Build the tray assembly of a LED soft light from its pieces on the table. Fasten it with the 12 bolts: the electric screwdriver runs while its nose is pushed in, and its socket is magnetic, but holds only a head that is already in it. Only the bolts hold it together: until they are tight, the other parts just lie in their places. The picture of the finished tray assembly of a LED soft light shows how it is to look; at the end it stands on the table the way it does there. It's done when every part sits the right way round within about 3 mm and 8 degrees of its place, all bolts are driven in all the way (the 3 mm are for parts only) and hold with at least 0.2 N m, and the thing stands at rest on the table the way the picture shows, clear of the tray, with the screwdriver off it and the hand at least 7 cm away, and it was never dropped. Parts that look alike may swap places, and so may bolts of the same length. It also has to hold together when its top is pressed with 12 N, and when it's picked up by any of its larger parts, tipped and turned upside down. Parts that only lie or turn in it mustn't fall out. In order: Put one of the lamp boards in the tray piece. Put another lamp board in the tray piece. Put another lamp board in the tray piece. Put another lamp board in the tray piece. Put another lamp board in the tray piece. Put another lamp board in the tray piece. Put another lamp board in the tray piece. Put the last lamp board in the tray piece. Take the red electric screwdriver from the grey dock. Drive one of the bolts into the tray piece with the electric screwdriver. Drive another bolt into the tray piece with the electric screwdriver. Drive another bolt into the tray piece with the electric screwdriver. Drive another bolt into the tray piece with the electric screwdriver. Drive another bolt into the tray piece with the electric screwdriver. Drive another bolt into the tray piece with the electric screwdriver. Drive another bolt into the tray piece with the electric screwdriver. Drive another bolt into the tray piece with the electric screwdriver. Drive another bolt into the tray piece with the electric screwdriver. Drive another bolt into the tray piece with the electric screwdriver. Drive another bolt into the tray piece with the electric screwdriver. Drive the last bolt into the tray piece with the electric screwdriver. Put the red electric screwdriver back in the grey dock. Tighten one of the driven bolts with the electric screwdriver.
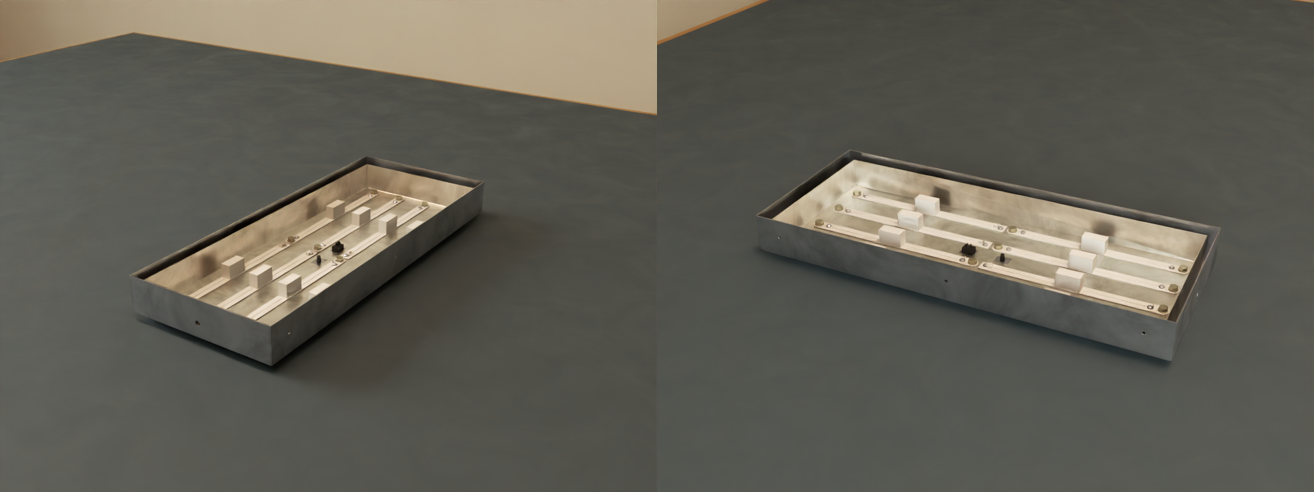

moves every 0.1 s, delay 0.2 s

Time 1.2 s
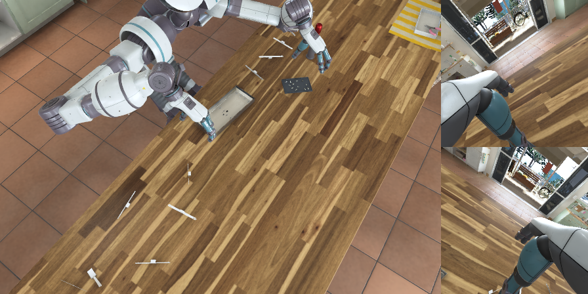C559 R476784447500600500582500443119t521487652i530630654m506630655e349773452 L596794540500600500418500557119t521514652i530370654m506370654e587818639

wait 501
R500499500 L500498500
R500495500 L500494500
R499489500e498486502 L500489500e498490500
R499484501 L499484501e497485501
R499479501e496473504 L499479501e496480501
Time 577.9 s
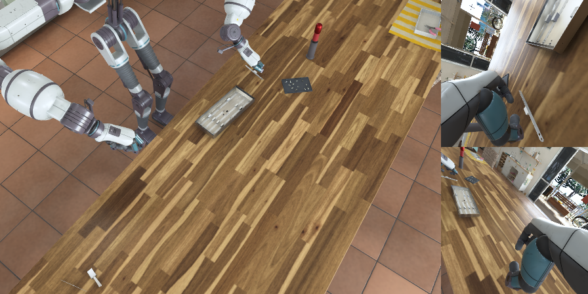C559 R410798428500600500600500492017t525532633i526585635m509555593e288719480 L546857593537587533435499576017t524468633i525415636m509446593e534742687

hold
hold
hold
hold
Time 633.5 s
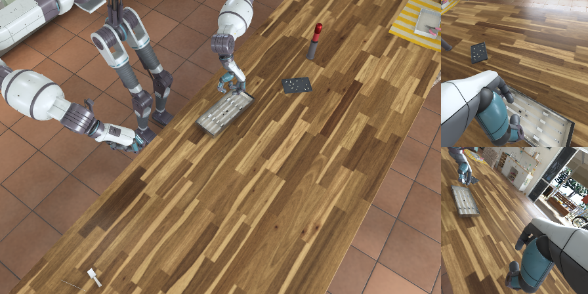C559 R411798428500600500600500492017t525532633i526585635m509555593e288719480 L507834527463586465411456489018t525468633i525415635m509445593e531762654

L481483473486515499500e503490496
L480479472485516498500e502488496
L480477472484518496500e502489497
L481472471482519494500e503487497
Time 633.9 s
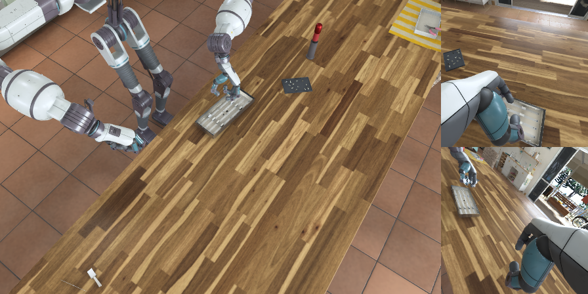C559 R411798428500600500600500492017t525532633i526585635m509555593e288719480 L499827515456580458410459515018t525468633i525415635m509445593e532758651

L483470472481520492500e503488498
L485466472480521490500e503488499
L489462473479523487500e503488500
L492460476478524484500e503489502
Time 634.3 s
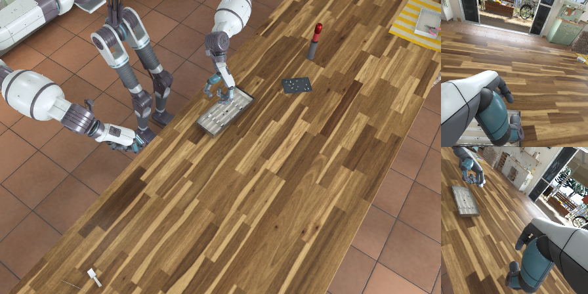C559 R411798428500600500600500492017t525532633i526585635m509555593e288720480 L491815503452574453416476548018t525468633i525415635m509445593e533753649

L494458479476524481500e503489503
L494456483476525478500
L492458488476526475500e502491504
L490461493476527472500
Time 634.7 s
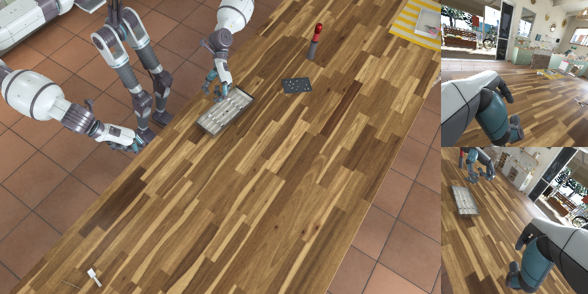C559 R411798428500600500600500492017t525532633i526585635m509555593e288719480 L487798493453570447437515576018t525468633i525415635m509445593e534746649

L485467498478529469500
L479476503479531467500
L472482507480533465500
L466493511481535463500e500485489
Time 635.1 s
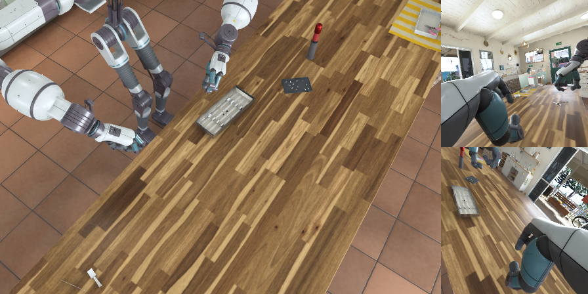C559 R411798428500600500600500492017t525532633i526585635m509555593e288719480 L482783491461572443486557581018t525468633i525415635m509445593e535741649

L462500514482538461500
L460510518482540460500
L461516521483542460500
L464523524484544460500
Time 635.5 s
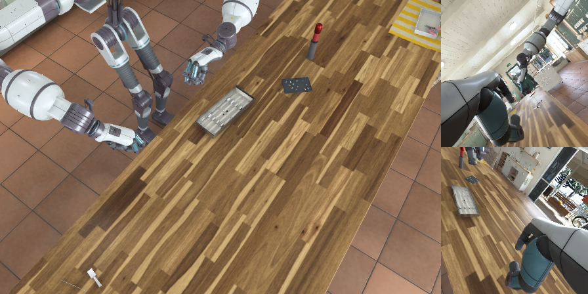C559 R411798428500600500600500492017t525532633i526585635m509555593e288719480 L468781495472574439557564552018t525468633i525415635m509445593e535734645

L471526526484546461500
L480529528486547463500
L489529528488547465500
L499527527491546467500
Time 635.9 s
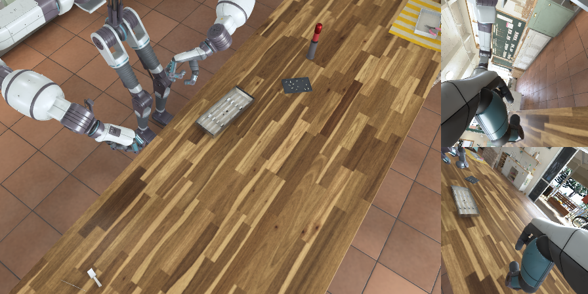C559 R411798428500600500600500492017t525532633i526585635m509555593e288719480 L454791505475573437597522488018t525468633i525415635m509445593e534725635

L507526527494545469500
L515522525496544471500
L521518523498543473500
L525514520501541475500
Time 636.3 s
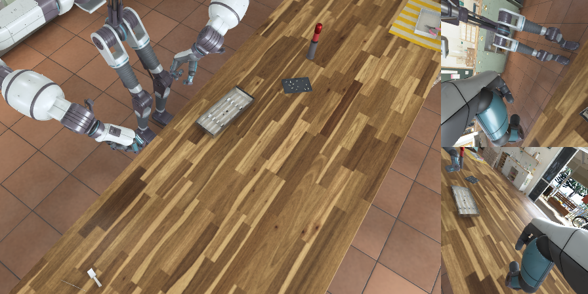C559 R411798428500600500600500492017t525532633i526585635m509555593e288719480 L455802517470577444568476431018t525468633i525415635m509445593e530715624

L529509517504538476500
L531504515505535478500e484477477
L532500512506532479500
L531496510508528481500e486482481
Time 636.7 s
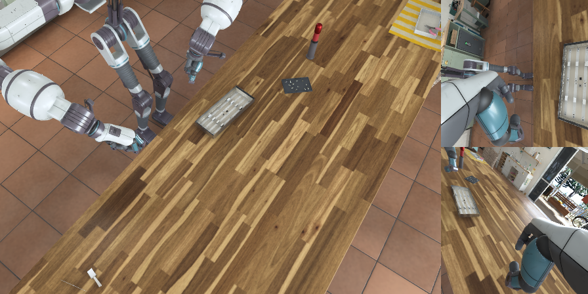C559 R411798428500600500600500492017t525532633i526585635m509555593e288719480 L465807526470587462509463408018t525468633i525415635m509445593e524705614

L530494508509525483500
L528492506509522484500e488486485
L525489504508519485500
L522490504508516487500e489488489
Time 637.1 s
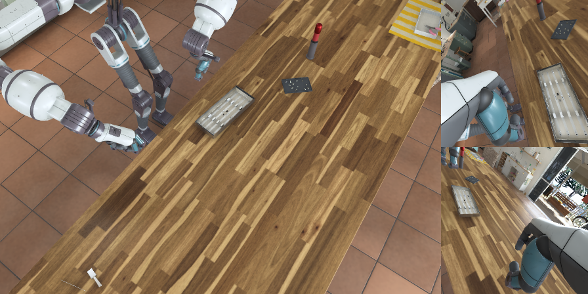C559 R411798428500600500600500492017t525532633i526585635m509555593e288720480 L478806531480596482464476410018t525468633i525415635m509445593e519698607

L519490502507514489500
L516491501506511491500
L512493501505508493500e495495494
L508494501504506495500
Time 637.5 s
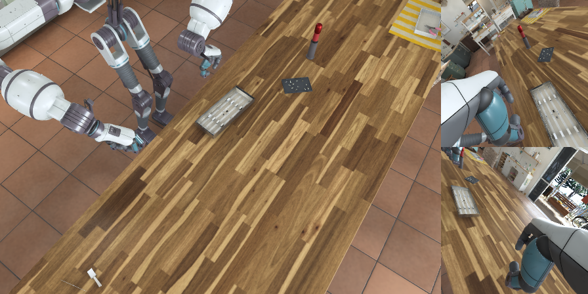C559 R411797428500600500600500492017t525532633i526585635m509555593e288719480 L488802533494600495442492419018t525468633i525415635m509445593e515692603

L505496500502504497500
hold
hold
hold
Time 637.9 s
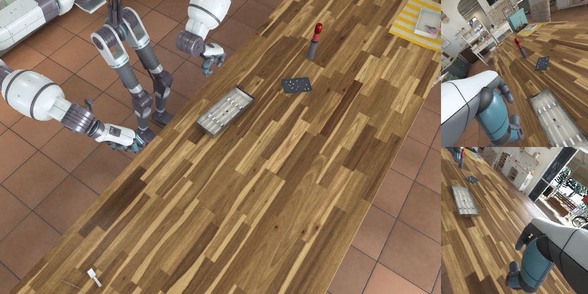C559 R411797428500600500600500492017t525532633i526585635m509555593e288719480 L491799534499600500435499424018t525468633i525415635m509445593e513691601

hold
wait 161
B501501500
B505506500
B510512500
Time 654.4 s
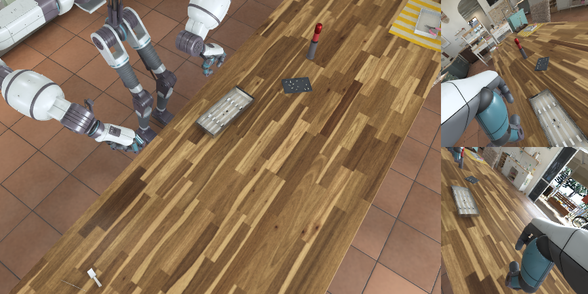C559 R411798428500600500600500492017t525532633i526585635m509555593e288719480 L491800534500600500436500424018t525468633i525415635m509445593e513690601

B516519500
L505501502500500500500 B521525500
L504501501 B525530500
B528534500
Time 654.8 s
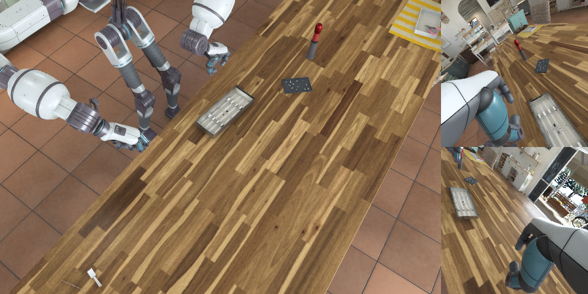C559 R417798430501600500600499492017t525532633i526585635m509555593e293719482 L497799535500600500435500424018t525468633i525415635m509445593e519690603

B529535499
B530536499
B529535500
L500500500 B527532500
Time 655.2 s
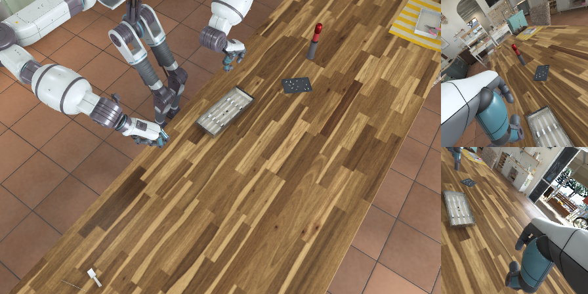C559 R435798435500600500600500492017t525532633i526585635m509555593e310719487 L516800540500600500435500424018t525468633i525415635m509445593e536690607

B524528500
B520523500
B514518500
B509511500
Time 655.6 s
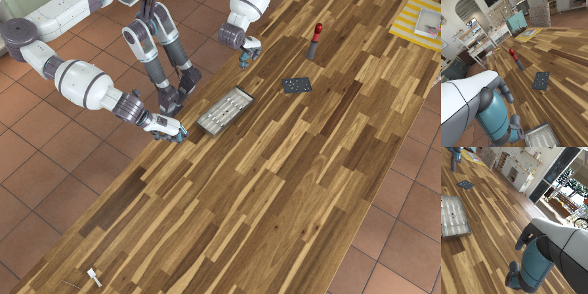C559 R452798439500600500600500492017t525532633i526585635m509555593e327719491 L533800545500600500435500424018t525468633i525415635m509445593e553690612

hold
hold
hold
hold
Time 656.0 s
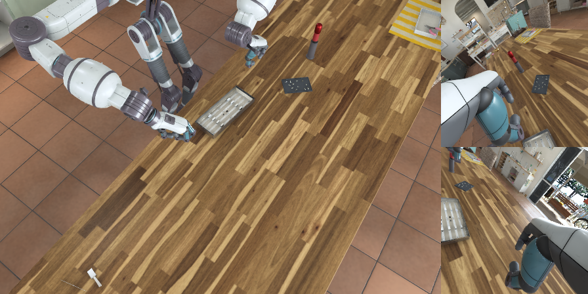C559 R457797441500600500600500492017t525532633i526585635m509555593e334719493 L538800546500600500435500424018t525468633i525415635m509445593e559690614

hold
hold
hold
hold
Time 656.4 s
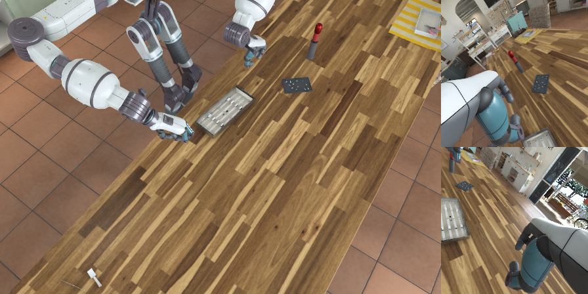C559 R456798440500600500600500492017t525532633i526585635m509555593e333719493 L537800546500600500435500424018t525468633i525415635m509445593e559690613

hold
hold
hold
hold
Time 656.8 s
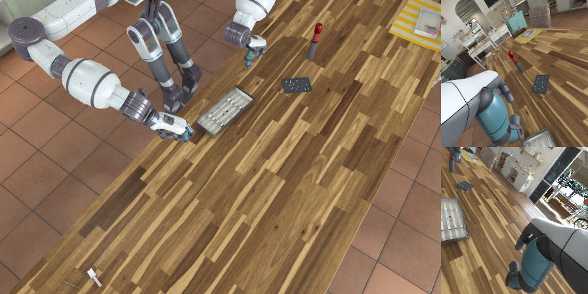C559 R456798440500600500600500492017t525532633i526585635m509555593e334719493 L537799546500600500435500424018t525468633i525415635m509445593e559690614

Lt519490504i501497499m499498506
Lt546469499i503491497m498491520
Lt558447485i504488496m498473534
Lt544432466i505489497m499455536
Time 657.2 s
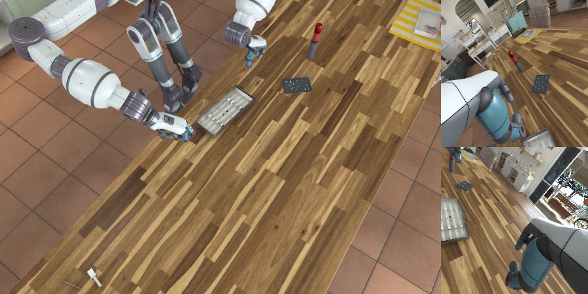C559 R457798441500600500600500492017t525532633i526585635m509555593e334719493 L537800546500600500435500424015t535464636i526414635m508445596e559690614

Lt516441463i504494497m501461523
Lt498464476i504496498m500476509
Lt495485489i502498499m500490503
Lt496494496
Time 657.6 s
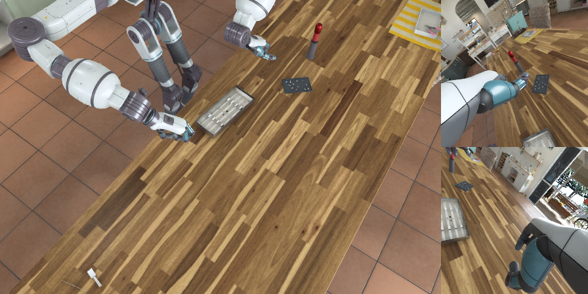C559 R456798440500600500600500492017t525532633i526585635m509555593e334719493 L537800546500600500435500424000t590392603i532401630m507401636e559690614

Lt497498501
Lt498499501m500499500
L501500501
L505501505
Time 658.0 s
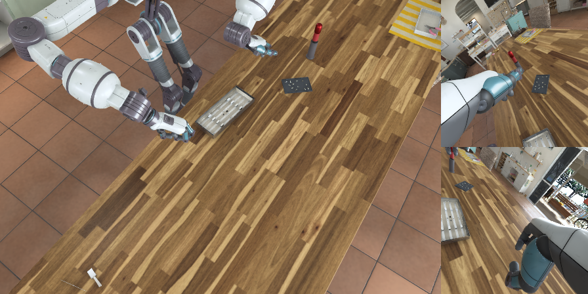C559 R456798440500600500600500492017t525532633i526585635m509555593e334719493 L537800546500600500435500424000t584383598i533400630m507395638e559690614

L511503510500498501500
L522505518502492502500
L531507525503485504500
L536508527504478507500
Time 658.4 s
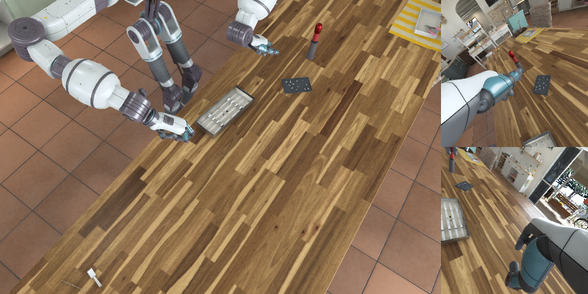C559 R456798440500600500600499492017t525532633i526585635m509555593e334719493 L540800549499600500437500422000t584382599i533400630m507395638e561691616

L535508527504472509500
L530507524504469511500e519518529
L526506521503468511500
L523505520502468511500
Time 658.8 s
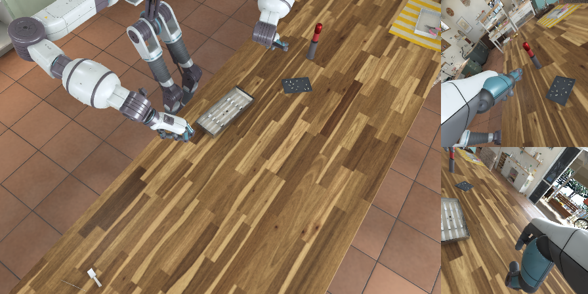C559 R457798441500600500600500492017t525532633i526585635m509555593e334719493 L554803560488599503467499406000t584382599i533400630m507395638e569696627

L523505520500469511500
L523506521499469512500
L524506521497469512500e515518544
L523507521496468511500
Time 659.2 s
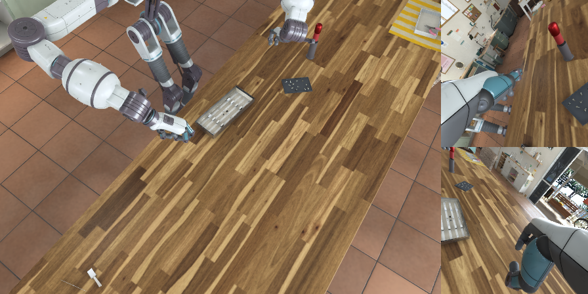C559 R456798440501600500600499492017t525532633i526585635m509555593e333720493 L563805568473596495513499401000t584382599i533400630m507395638e576704641

L521506520495468510500
L520508521494469510500
L520507521492469509500
L519507522491469508500e503515564
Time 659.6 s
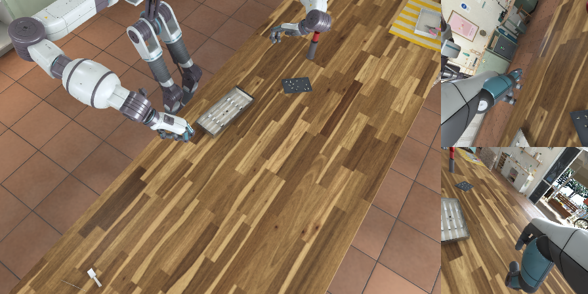C559 R456798440500600500600500492017t525532633i526585635m509555593e334719493 L572808576465590475556499417000t584382599i533400630m507395638e582712661

L519506522490468507500
L519506522489468506500
L519507522489469504500
L518507521488469503500e486513568
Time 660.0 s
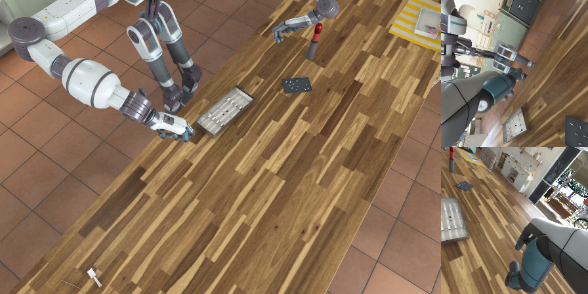C559 R457798440501600500600499492017t525532633i526585635m509555593e333719493 L580811584473582450587499451000t584382599i533400630m507395638e583719686

L516507519488468502500
L515507519487468500500
L515507519487469499500
L515507518488469497500
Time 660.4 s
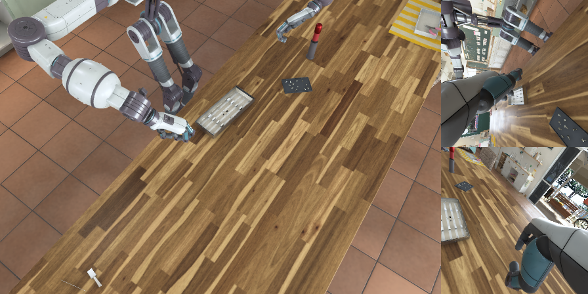C559 R456798441501600500600499492017t525532633i526585635m509555593e333719493 L589813591499573431600498496000t584382599i533400630m507395638e578724714

L514507517488468496500
L514508517488468495500
L514508517489470494500
L511505513493478495500e483509524
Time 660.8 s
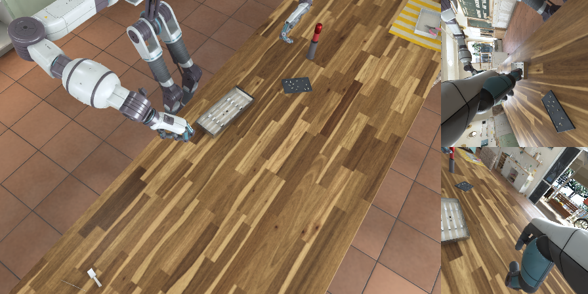C559 R456798441501600500600499492017t525532633i526585635m509555593e333719493 L597816599534560428591497541000t584382599i533400630m507395638e567730737

L507503509496486496500
L506502505497491496500
L506504506497492497500
L507503506497492497500
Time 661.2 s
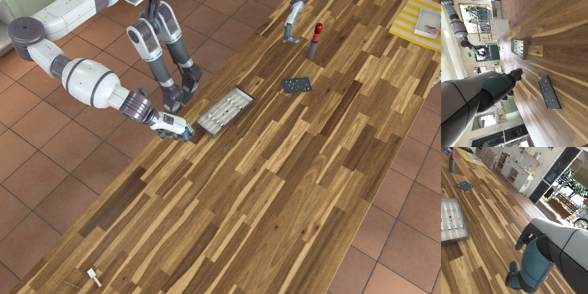C559 R456797441500600500600499492017t525532633i526585635m509555593e333719493 L603818604558552437575497566000t584382599i533400630m507395638e560734748

L506503506497491497500
L507503507498491497500
L508504508498492498500
L509504508498494498500
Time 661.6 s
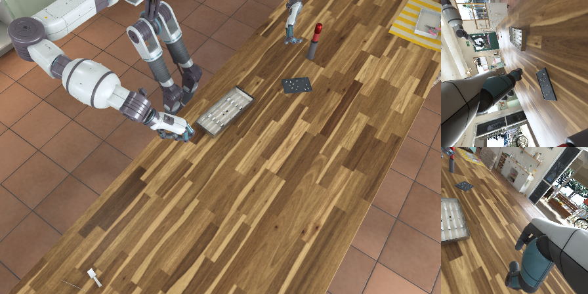C559 R456798441500600500600500492017t525532633i526585635m509555593e334720493 L606820607567547443566497575000t584382599i533400630m507395638e556739752

L509506508499494498500
L510504508499494497500
L509504508498494498500
L510505509498494498500
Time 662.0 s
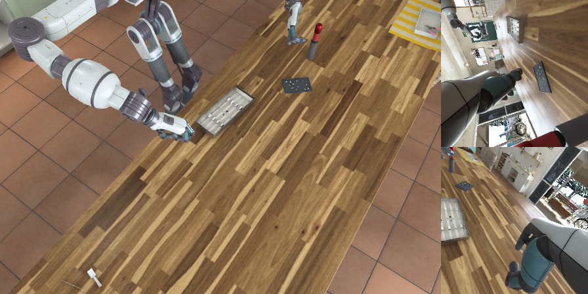C559 R456798440500600500600500492017t525532633i526585635m509555593e334720493 L610821611574544449558497581000t584382599i533400630m507395638e552746755

L514506512499496498500
L517507515500497499500
L515506512
L509504507
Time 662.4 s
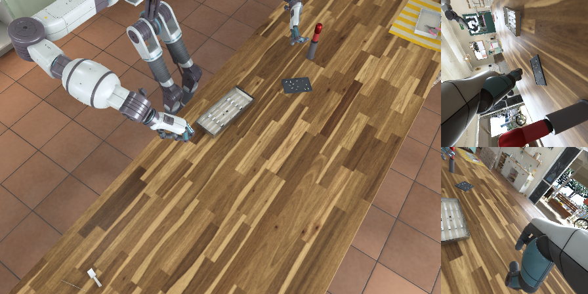C559 R456798440500600500600499492017t525532633i526585635m509555593e333720493 L616823616578542453553497585000t584382599i533400630m507395638e548752758

hold
hold
hold
hold
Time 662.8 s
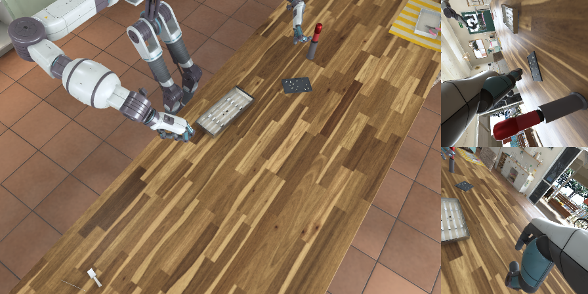C559 R456798440500600500600500492017t525532633i526585635m509555593e334720493 L619825619578542454552497585000t584382599i533400630m507395638e547753759

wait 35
L502500500
L505500501
L512502502
L518504504
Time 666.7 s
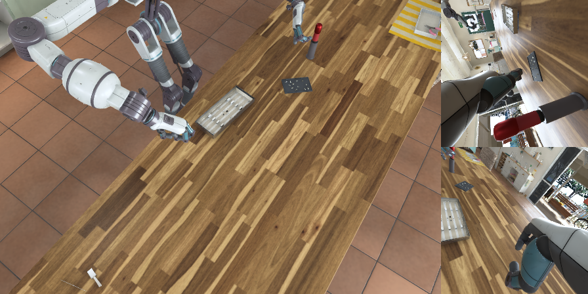C559 R456798440500600500600500492017t525532633i526585635m509555593e334720493 L619825619578542454552497586000t584382599i533400630m507395638e547753759

L522504504
L524504504
L523503503499500499500
L520502503
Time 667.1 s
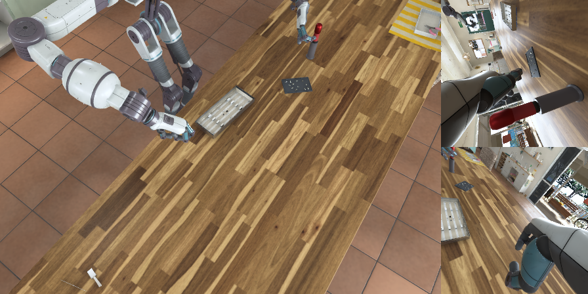C559 R456798440500600500600500492017t525532633i526585635m509555593e334720493 L625826620578542454552497585000t584382599i533400630m507395638e549753757

L516501503500500500500
L515498503
L511500502
L509500502
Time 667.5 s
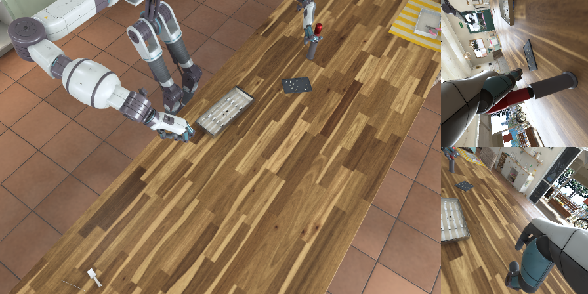C559 R456798441500600500600500492017t525532633i526585635m509555593e334720493 L634827621579541454552497585000t584382599i533400630m507395638e551754755

L506499502
L504500502
hold
hold
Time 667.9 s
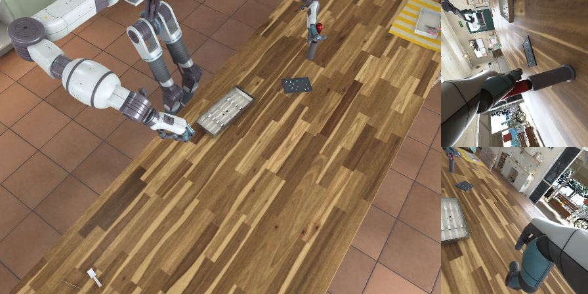C559 R456798440500600500600500492017t525532633i526585635m509555593e334720493 L638826622579541454552497585000t584382599i533400630m507395638e552754753

hold
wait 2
Li500508496m500510496
Li499516492m500518491
L500500499i499516491m500517490
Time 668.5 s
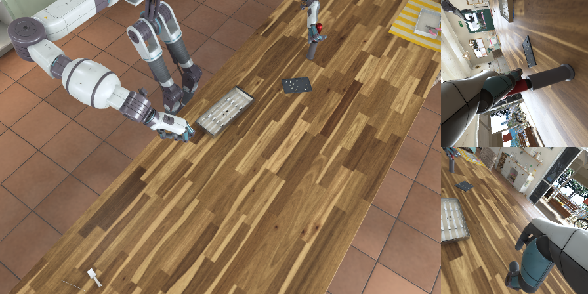C559 R456798440500600500600500492017t525532633i526585635m509555593e334720493 L639827622579541454552497585000t584382599i533400630m507395638e552754753

Li499514490m500515489
L500499498i500512489m500513488
L500499497i500508492m500512487
L500499497i500497503m500510487
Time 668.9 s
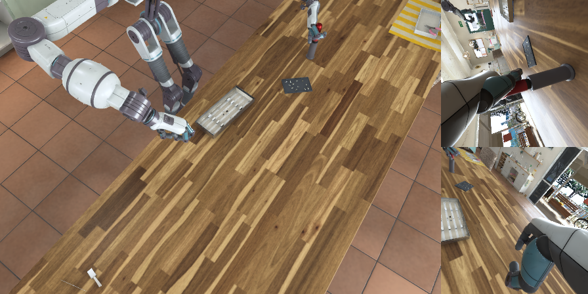C559 R456798440500600500600500492017t525532633i526585635m509555593e334720493 L639827622579541454552497585000t584382599i532419618m507416625e552754753

L500500498i500501498m500501499
L499500499t498499500i500502497m500502498
L500500498t496498499i500504496m500502497
Lt495497499i500504495
